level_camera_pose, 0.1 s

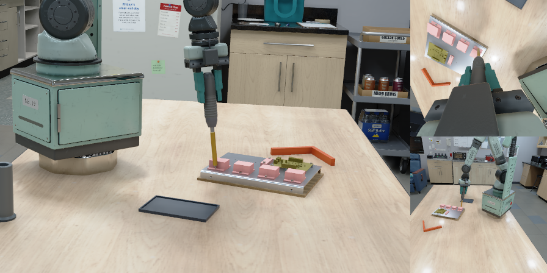R 23 300 1593, 13 99 -5, -95 11 -29, 31. Camera 502, 1 24 97, 100 -4 0
R506575648513599495405511471031

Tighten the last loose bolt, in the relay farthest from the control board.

R506575648512599495405510471000
